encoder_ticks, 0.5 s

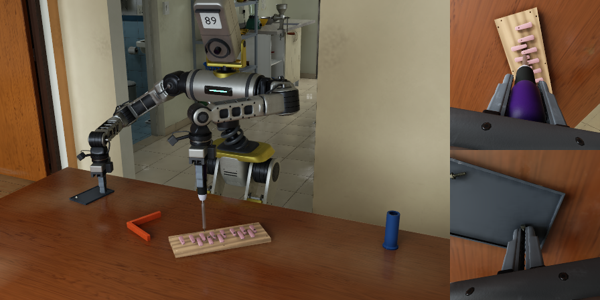R joints 0 59 -10 105 -123 89 87, 349 -401 15, 0 0 -100, -93 -36 0, 4. L joints 99 28 -99 73 -81 88 -31, 541 160 220, 0 0 -100, -96 -27 0, 34. Torso joints 403. Base. Camera 1817 891 829, -84 -43 -33, -45 89 -2
2047,2718,1930,3241,653,3059,3035,4,3175,2368,920,2874,1127,3047,1695,34,403,0,0,2048

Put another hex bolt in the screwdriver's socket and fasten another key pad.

2047,2718,1929,3240,653,3057,3034,4,3164,2365,917,2873,1121,3036,1698,24,403,0,0,2048
